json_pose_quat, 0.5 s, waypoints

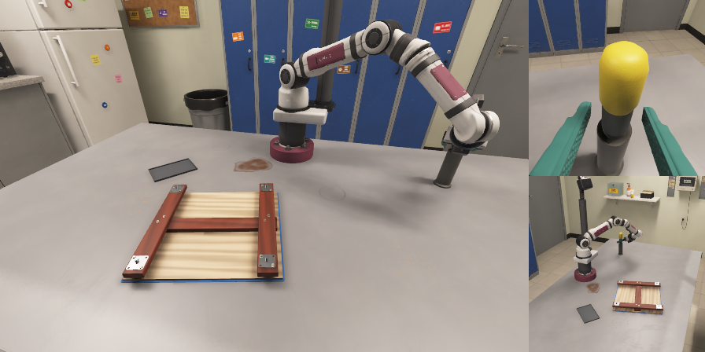R 93 500 132, -82 30 -49, 34 94 1, 56. Camera 867 158 434, -81 -26 -52, -29 96 -2
{"arm": {"position": [0.093, 0.500, 0.132], "rotation": [0.497, -0.147, -0.850, -0.092], "gripper": 0.056}}

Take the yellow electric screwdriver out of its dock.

{"arm": {"position": [0.092, 0.499, 0.132], "gripper": 0.000}}
